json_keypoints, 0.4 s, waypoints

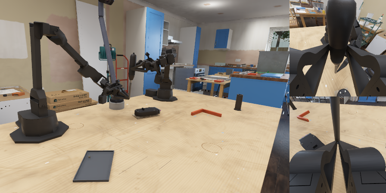R 211 -104 123, 81 36 -47, 40 -92 -2, 2. L 238 -95 278, -55 -79 -27, -83 55 8, 32. Camera 836 -689 337, -64 74 -23, 75 66 4
{"right": {"points": [114.2, -147.3, 179.4, 206.7, -93.9, 123.6, 215.5, -114.0, 123.2]}, "left": {"points": [303.8, -0.8, 310.7, 216.1, -81.1, 280.0, 259.3, -109.8, 275.9]}}

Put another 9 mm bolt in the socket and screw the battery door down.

{"right": {"points": [128.6, -171.5, 179.2, 206.5, -98.0, 124.2, 218.6, -113.9, 123.8]}, "left": {"points": [320.7, -19.4, 311.8, 220.9, -81.5, 279.9, 249.1, -111.8, 277.7]}}
